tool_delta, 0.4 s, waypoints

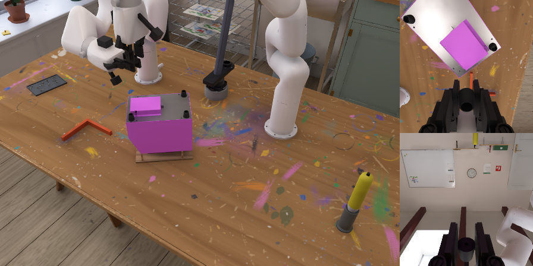R -208 583 980, 84 0 -55, 55 -1 84, 19. L -192 538 969, 0 100 0, -55 0 -83, 32. Camera 928, 0 66 75, 100 -1 0

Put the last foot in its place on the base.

R500500500500500500481 L499500501500500500468
